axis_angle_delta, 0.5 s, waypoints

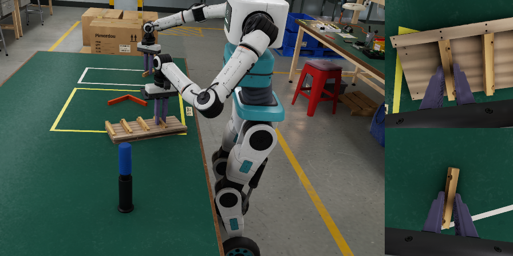R 513 -533 16, 0 0 -100, 92 -39 0, 18. L 394 132 30, 1 0 -100, 91 42 1, 18. Base. Camera 314 1519 724, -4 -89 -46, -100 0 7

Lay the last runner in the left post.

right position: 0.1 0.0 0.1; rotation: 0.14 0.99 -0.06 0.2; gripper: 0.0
left position: -0.1 0.0 -0.2; rotation: -0.41 0.91 -0.01 0.3; gripper: 3.4
base: 0.0 0.0 0.0
